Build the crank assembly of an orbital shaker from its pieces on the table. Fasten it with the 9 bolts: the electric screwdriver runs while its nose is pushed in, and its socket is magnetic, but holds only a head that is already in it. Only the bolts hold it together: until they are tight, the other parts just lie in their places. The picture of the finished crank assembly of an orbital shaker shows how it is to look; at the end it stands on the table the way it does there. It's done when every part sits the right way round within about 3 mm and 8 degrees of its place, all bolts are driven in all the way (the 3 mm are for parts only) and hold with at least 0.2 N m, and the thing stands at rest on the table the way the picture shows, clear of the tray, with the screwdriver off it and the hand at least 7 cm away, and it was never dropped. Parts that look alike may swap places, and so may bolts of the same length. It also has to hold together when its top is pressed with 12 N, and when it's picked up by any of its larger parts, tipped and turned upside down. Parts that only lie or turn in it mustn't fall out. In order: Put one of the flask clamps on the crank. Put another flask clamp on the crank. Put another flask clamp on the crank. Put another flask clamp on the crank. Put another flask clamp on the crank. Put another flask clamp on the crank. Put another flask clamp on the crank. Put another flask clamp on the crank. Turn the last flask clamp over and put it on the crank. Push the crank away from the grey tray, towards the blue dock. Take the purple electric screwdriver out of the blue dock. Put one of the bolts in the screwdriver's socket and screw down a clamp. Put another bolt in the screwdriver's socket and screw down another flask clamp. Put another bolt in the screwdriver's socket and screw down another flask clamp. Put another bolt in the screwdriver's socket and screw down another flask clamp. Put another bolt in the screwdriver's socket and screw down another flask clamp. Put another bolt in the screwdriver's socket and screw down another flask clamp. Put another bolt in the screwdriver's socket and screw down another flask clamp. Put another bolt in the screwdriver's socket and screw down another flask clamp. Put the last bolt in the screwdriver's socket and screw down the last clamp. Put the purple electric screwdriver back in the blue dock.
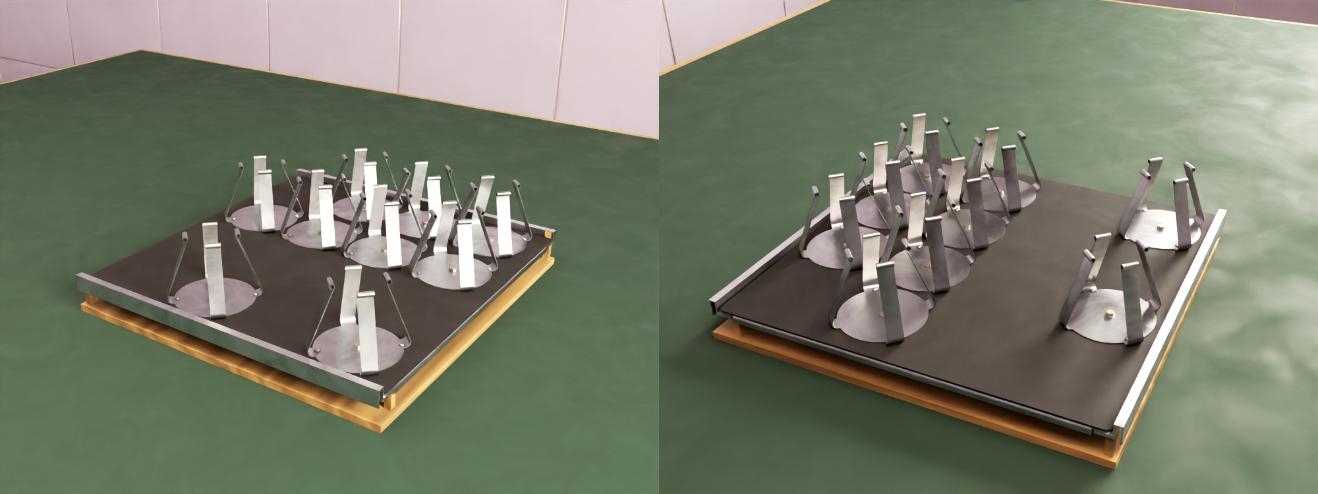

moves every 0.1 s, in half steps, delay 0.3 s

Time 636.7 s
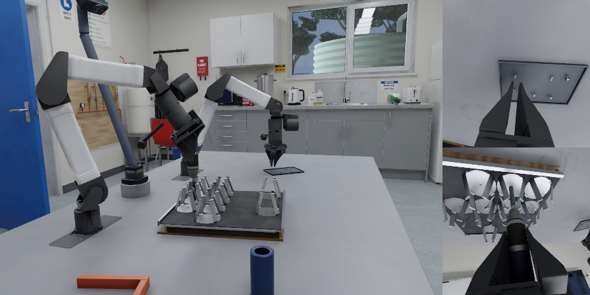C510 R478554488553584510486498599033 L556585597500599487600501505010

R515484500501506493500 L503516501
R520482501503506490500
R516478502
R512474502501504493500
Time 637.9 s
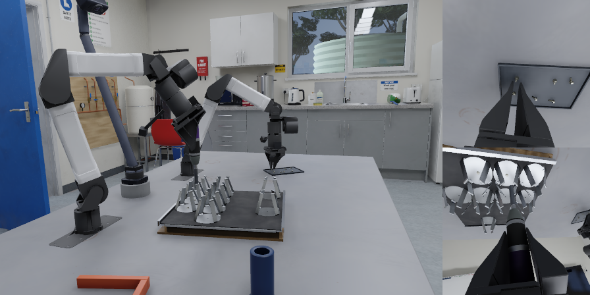C510 R480542490556582510487496599033 L556588597500599487600500505010

R497474493
hold
hold
hold
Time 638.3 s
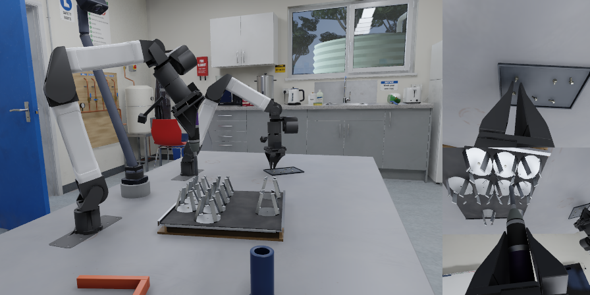C510 R480534490556582510487496599033 L556588597500599487600500505010

R506494498
hold
hold
hold
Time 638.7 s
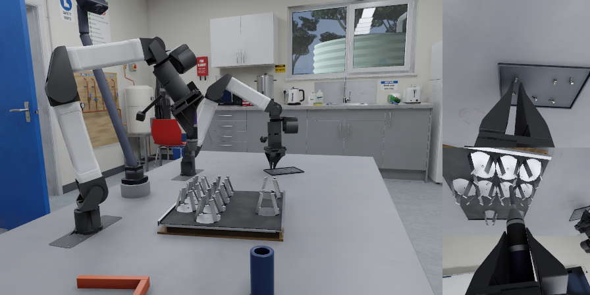C510 R479533489554584509487497599033 L556588597500599487600500505010

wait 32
L502506499
L500512500
L500514500
L500516500
hold
L504510500
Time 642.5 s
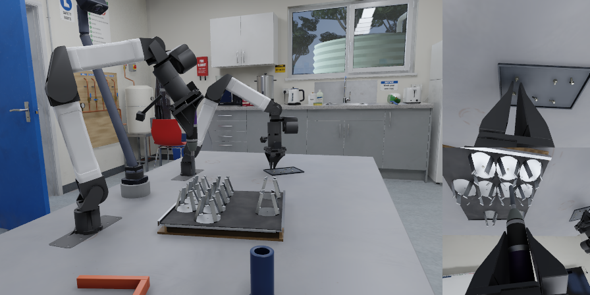C510 R479533489554584509487497599033 L555588597500599487600500505010

hold
hold
hold
L505504502
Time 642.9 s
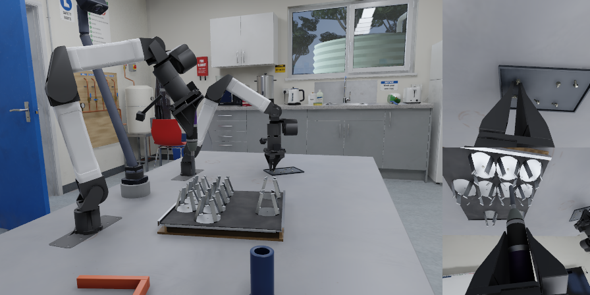C510 R479533489554584509487497599033 L555590597500599487600501505010

hold
L505504502502500499490
hold
hold
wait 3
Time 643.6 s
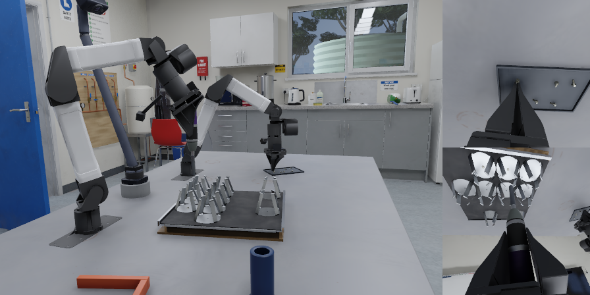C510 R479533489554584509487497599033 L556590597501599488600500505001

hold
hold
hold
hold
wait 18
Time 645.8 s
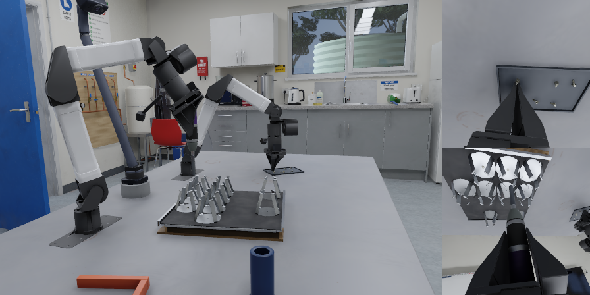C510 R479533489554584509487497599033 L556590597501599488600500505001

hold
hold
hold
hold
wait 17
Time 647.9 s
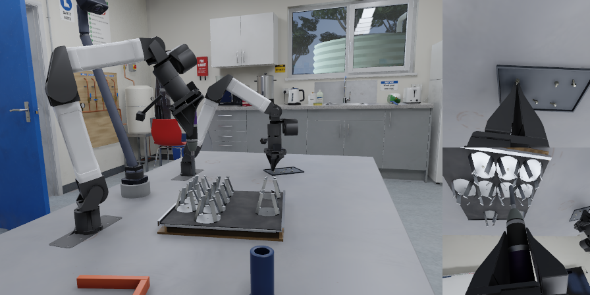C510 R479533489554584509487498599033 L556590597501599488600500505001

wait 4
R516492507501502493500
R529492519505500491500
R548490534509498486500 L498502501
R575488554517496478500 L498498501
R599484575523492471500 L498490501500500500500
R622478593530488467500 L500480500498502501500
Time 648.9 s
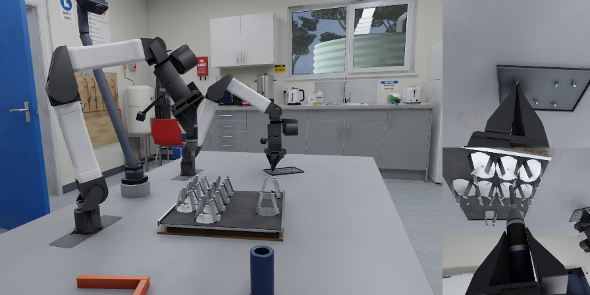C510 R479534490553584509487498599033 L556590597501599488600500505001

R633472606534486461500 L500468500
R639468615537484457500 L500456500
R637464615538482455500 L494448496497494503500
R636460614539480452500 L487440490493482505500
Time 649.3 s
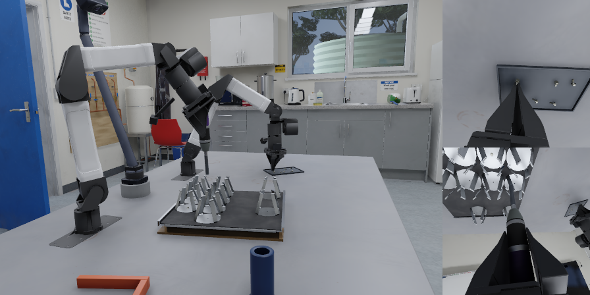C510 R489535497558580515484492598033 L556589597501599488600500505001

R635460616540478449500 L480448482486458508500
R636462618539478448500 L472468473478430511500
R635466621540478443500 L465492462472404516500
R633468617539476441500 L463508450466384518500
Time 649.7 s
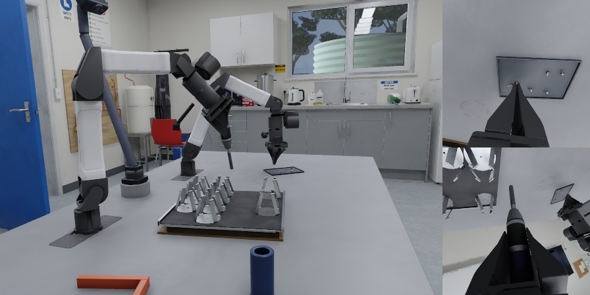C510 R505536511566569529476482596033 L557581597503599487600498507001

R626468615540474439500 L467514440464372523500
R621466619540472434500 L475512432461364526500
R608462614539472435500 L487506425460362529500
R594458600536476438500 L496498420457362532500
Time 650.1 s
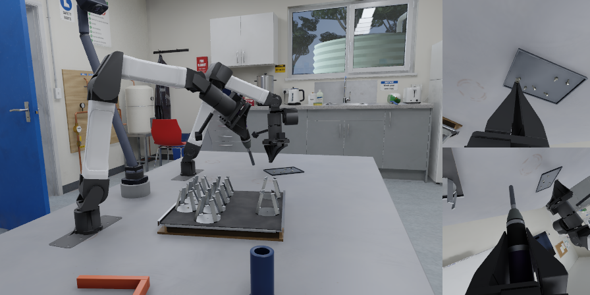C510 R521540525572554543465475590033 L552580593503597477589508544001

R574448578532482446500 L504492414455364538500
R556444553525490455500 L513486413452364541500
R539442534 L522478416450366546500
R528444521 L530470419447368549500
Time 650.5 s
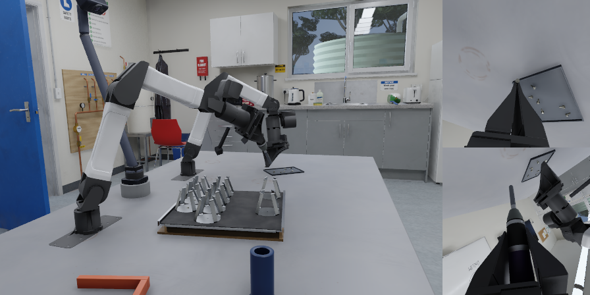C510 R535545538575534556451473583033 L548582585507593465546528584001

L539460424442372555500
L545452428440376559500
L547444436438382561500
L547440445438390561500
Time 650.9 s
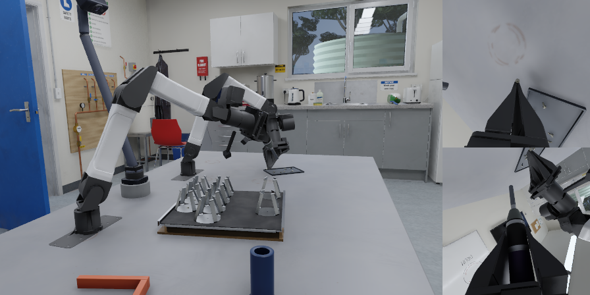C510 R539543542577524559447473580033 L549581575513587452484550585001

R512458513509498484500 L541442451445406557500
L530448458456428546500
R511458511 L521456466468450532500
L511470478483468522500
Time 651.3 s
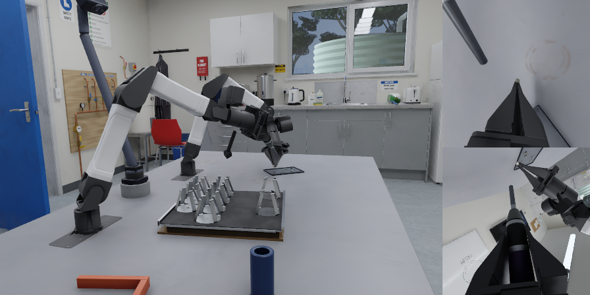C510 R540543542577523559446473580033 L553576567520577440432555548001

L505482485
L503490492497490508500
hold
hold
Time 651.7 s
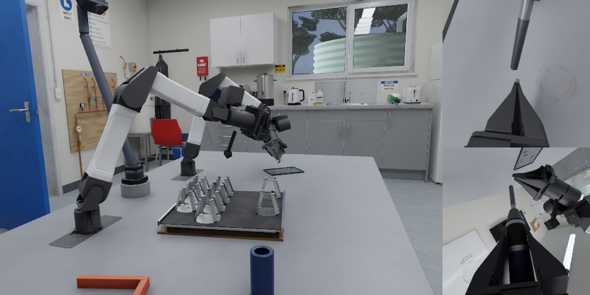C510 R540543542577523559446473580033 L555571562523572434415547522001

L502496499
hold
hold
hold
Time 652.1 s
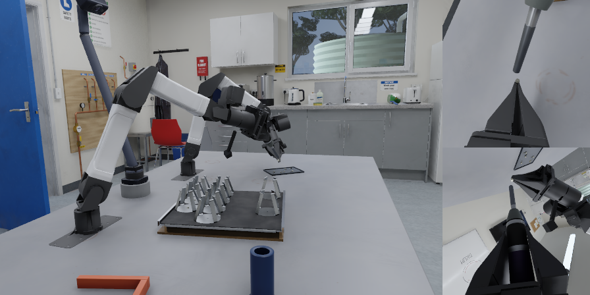C510 R540543542577523559446473580033 L555570562523572434413545519001

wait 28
L502496499
L505492496
L506488493
L507484491
L507484491
L501488493
L496492495
hold
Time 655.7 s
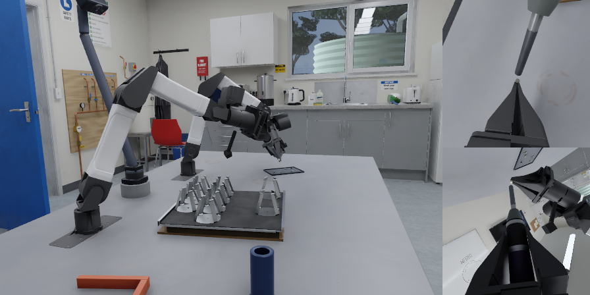C510 R540543542577523560446473580033 L556569561523572434413546520001

hold
L496500500
hold
hold
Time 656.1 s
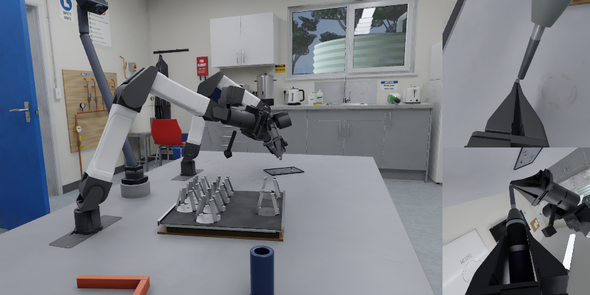C510 R540543542577523560446473580033 L556567560523571434414546519001

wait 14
L496502500
hold
hold
hold
hold
hold
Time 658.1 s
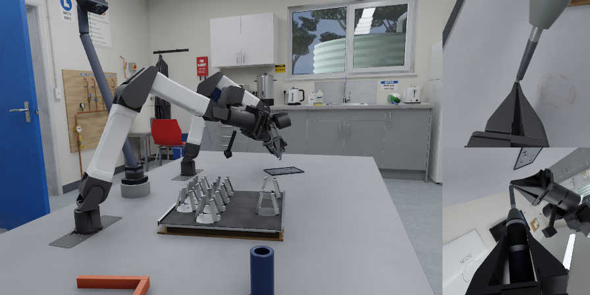C510 R540543542577523560446473580033 L556567560523571434413546519001

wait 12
L501498502
L500494500
L500492500
L497492499
L497494497
R510462509507498486500 L493492494499500503500
R508466510 L493490492495500504500
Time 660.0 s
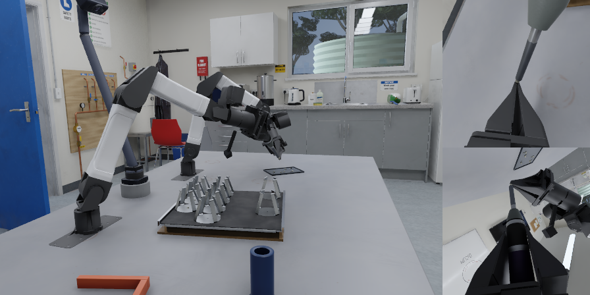C510 R540543542577523560446473580033 L555567559523571434413546519001

R508472510506498489500 L492488490493500505500
R506478510504496490500 L489484489491502506500
R506482509503494490500 L488482486492506507500
R506484509500492489500 L485480484493510509500
R506484509499490487500 L485482484494512511500
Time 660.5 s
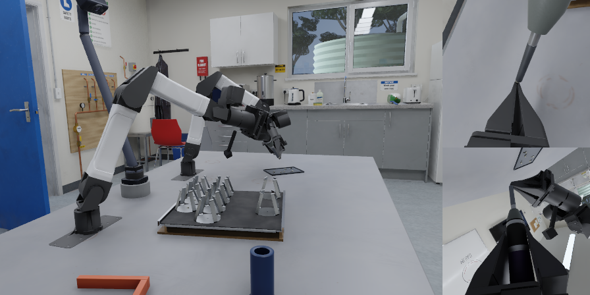C510 R540543542577523560446473580033 L555566559523571434413546519001

R503488507497488488500 L481486486494516513500
R501490508497486486500 L480486487495516515500
R501490508497486486500 L478486487498516516500
R500490511497486486500 L478488487498516516500
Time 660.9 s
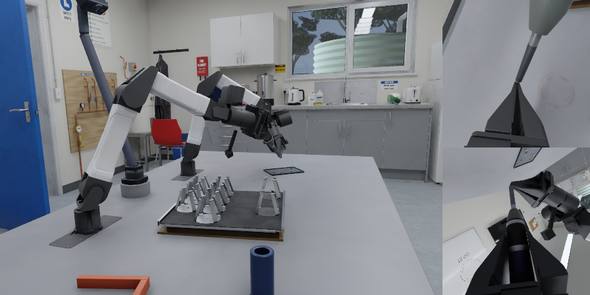C510 R540542542577522560445475579033 L556565559521573435413544521001

R500490511497486488500 L476488488498514516500
R500492511498488490500
R500486511500490489500 L477490490496510510500
R503476512504494488500 L483496494497506508500
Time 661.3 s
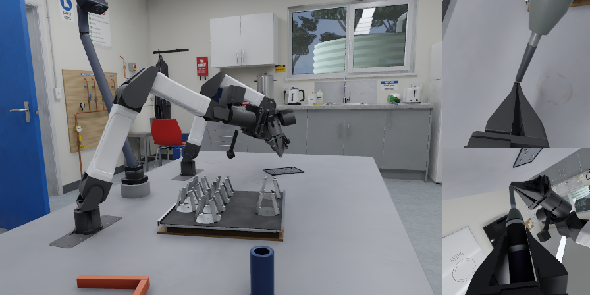C510 R541542542575521563441480578033 L556565558515575436413540527001

R506468510506496487500 L488500496500504504500
R506468510 L488500496
hold
hold
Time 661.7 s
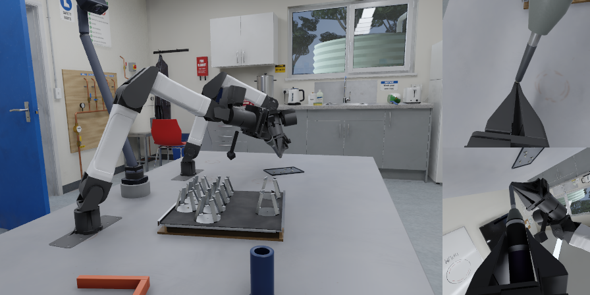C510 R540542542573521565438482576033 L556565559512577437412538530001

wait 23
R506472509 L489496494495504504500
R506480509504496490500 L486492491493504505500
R504486509504498494500 L484490487489504504500
R503488507505500496500 L481486486486500503500
R501488508506502498500 L481484486483498500500
R503486507508504499500 L483480485482496499500
R505482507511506500500 L487478484480494497500
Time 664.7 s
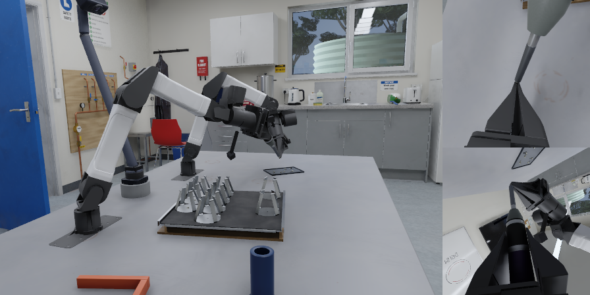C510 R540542542573521565438482576033 L555566559511577438412537530001

R507482506513508499500 L491476482479494496500
R509482505513508499500 L493476481477494496500
R509480505
R509472505510506494500 L499480486487498499500
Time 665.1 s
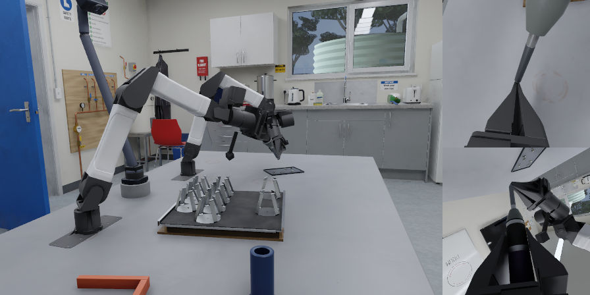C510 R539543543573523564439480577033 L554567559515577437412539527001

R510462504511504489500 L501486491493500499500
R511458506512504487500 L502488495495500498500
R510458504
hold
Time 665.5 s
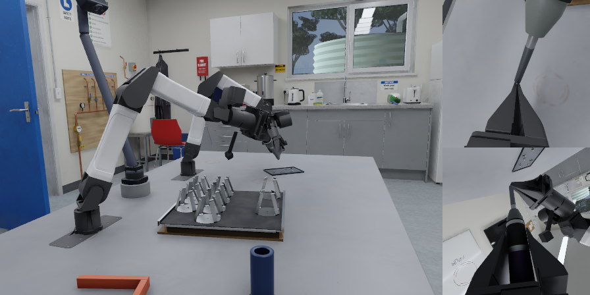C510 R540543542574523563442477578033 L554567559518574436412542523001

hold
hold
R509460507
hold
hold
L498490494
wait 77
L498490494496500500515
hold
hold
L499492496496500501500
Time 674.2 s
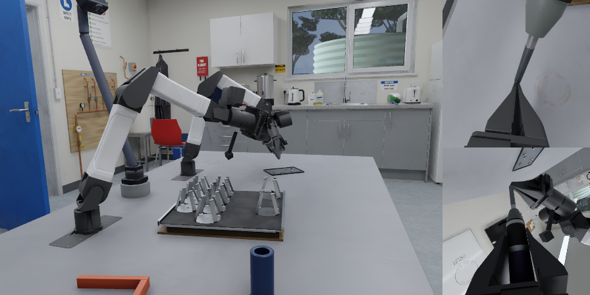C510 R540543542575522562442477578033 L554567559519574436412542523001

L500494496
hold
L501496497
R509460505508500488500 L506506504500500500500
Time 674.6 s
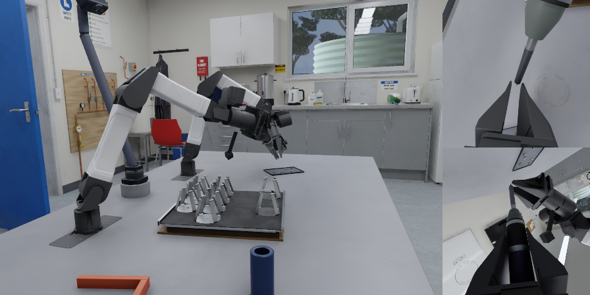C510 R540543542575522562442477578033 L554566559519574435413543523016

R506460504 L512514513502500499500
R499454498 L516522519504500499500
R494446491506498489500 L519522525
R493440471504502490500 L515508526
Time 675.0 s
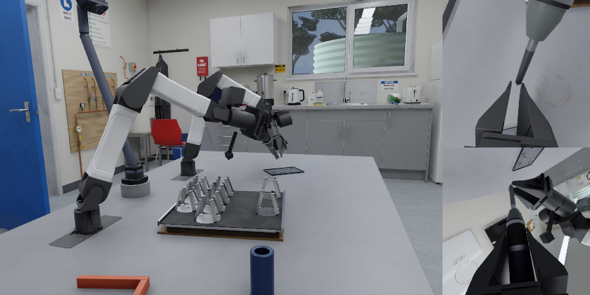C510 R540543542575522562442477578033 L555566559519574435413543523016

R492438447500506494500 L511488522
R496448415494512500500 L503458514502502499500
R498460389488518507500 L497434508
R493474369482524514500 L493418505501504502500
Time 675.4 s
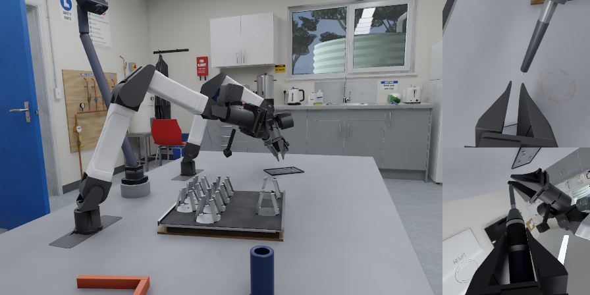C510 R539540540576522562443477579033 L558568562520574436413543522016

R486484357480526519500 L489418504504508500494
R475490351477528524500 L486446512516526491500
R464492346476528527500 L481484523527544481500
R452496349477528529500 L481526538540568465500
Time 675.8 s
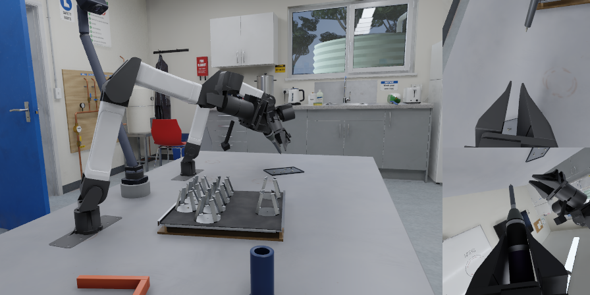C510 R538534524580528553451479585033 L560559564522574436414546523016

R445496352477526529500 L480560553549588455500
R435498358479526528500 L486576566556604445500
R425498362480524530500 L492584577558616440500
R417496367480524530500 L500586586559624442500
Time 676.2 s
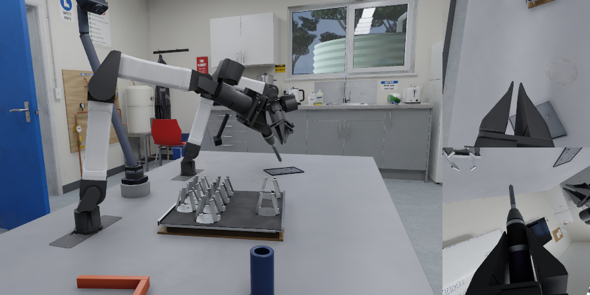C510 R534533501582544537467482593033 L560554566520578440425552542010

R408494373480524532500 L511584592558630445500
R400494381481522533500 L522576597557634449500
R392494386482522535500 L528568601555638454500
R382494394484522535500 L535560604553640461500
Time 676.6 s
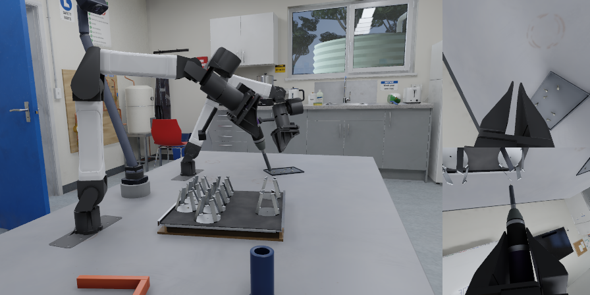C510 R524533480578558522482487598033 L560565575515587452470550581010

R374494402484520536500 L541554607552642468500
R375500414487518533500 L543550601550642475500
R386508430489514530500 L542546593549636482500
R413524449489510522500 L537544576540618488500
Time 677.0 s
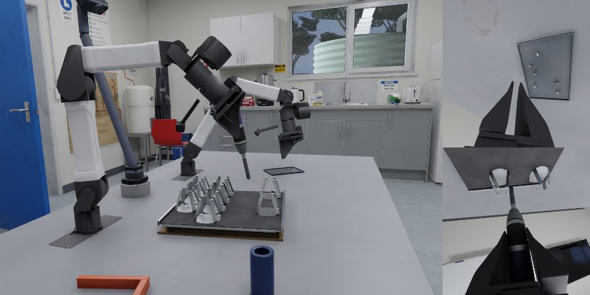C510 R509532463570571508496493600033 L566574587511594467533528590010

R442540469 L532540558531594492500
R472550483 L522528539521564494500
R494550490
R512542493 L509506512509522494500
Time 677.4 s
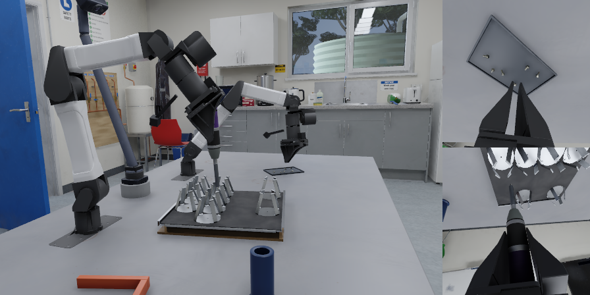C510 R493534453559581499505497600033 L572581598505598483580506560010

R525530492495500487500
R529518493
R529508491 L508496503
R527498491
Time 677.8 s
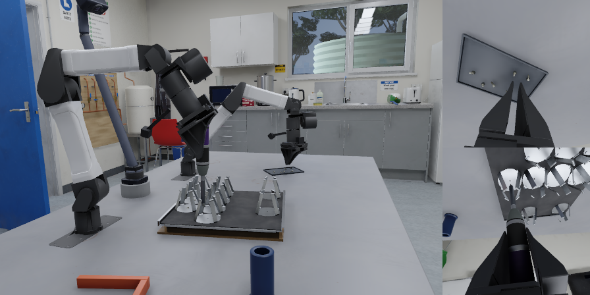C510 R488544452553585498505498600033 L573584602503599488590502543010

hold
hold
hold
hold
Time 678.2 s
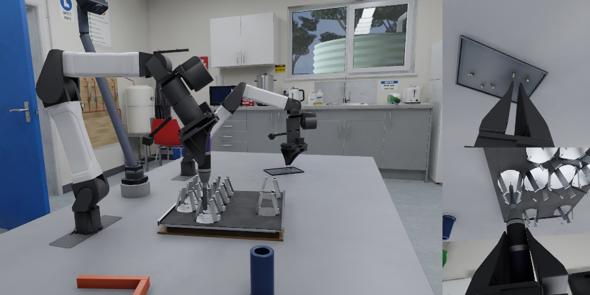C510 R489547452554584498506499600033 L573584602504599489591501541010

hold
hold
hold
hold
hold
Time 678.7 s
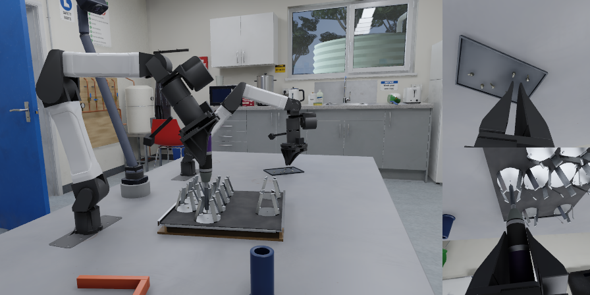C510 R490547452555584498506499600033 L573584602504599489591501541010

hold
hold
hold
hold
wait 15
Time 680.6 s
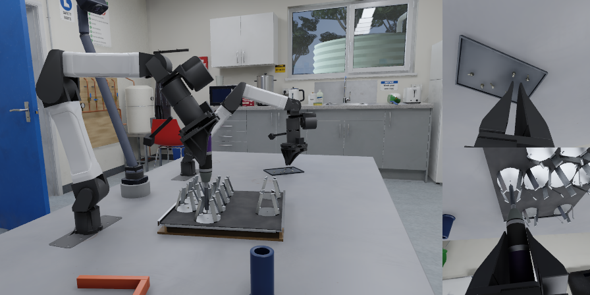C510 R490547452555584498506499600033 L573584602504599489591501541010

hold
hold
hold
hold
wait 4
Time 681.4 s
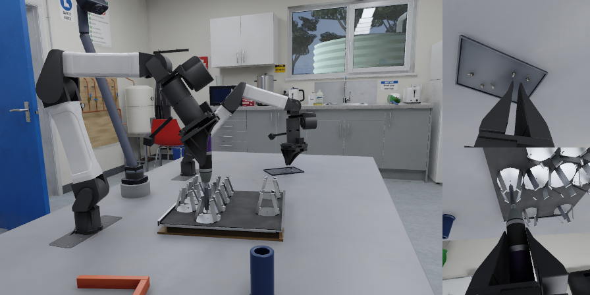C510 R489547452555584498506499600033 L573584602504599489591501541010

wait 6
R517492495
R517496495
R520500496
R520504496
R522502496
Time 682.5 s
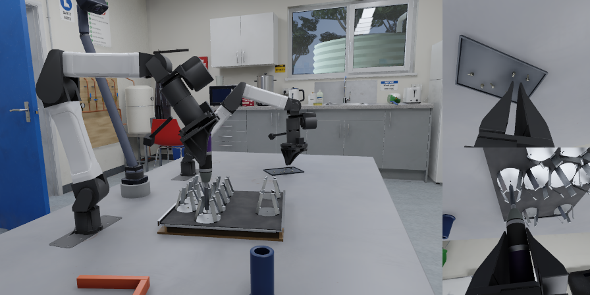C510 R490547452555584498505499600033 L573584602504599489591501541010

hold
hold
R519492494
hold
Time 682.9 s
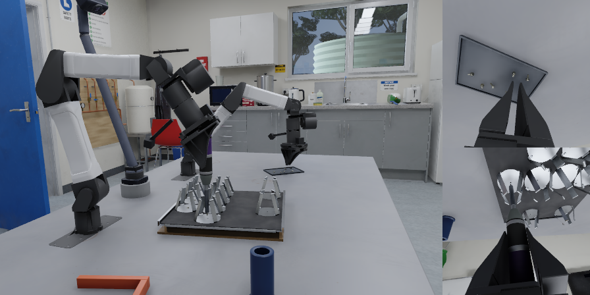C510 R490549452554584498505499600033 L573584602504599489591501541010

hold
hold
hold
hold
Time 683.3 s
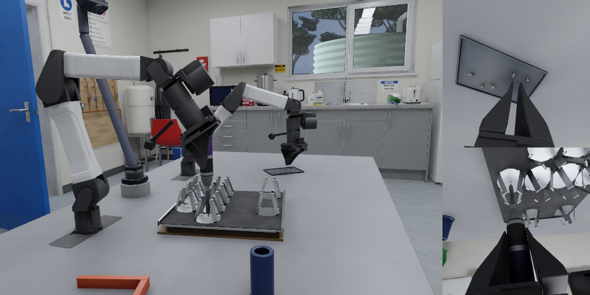C510 R490549452555584498505499600033 L573584602504599489591501541010

hold
hold
R516490496
hold
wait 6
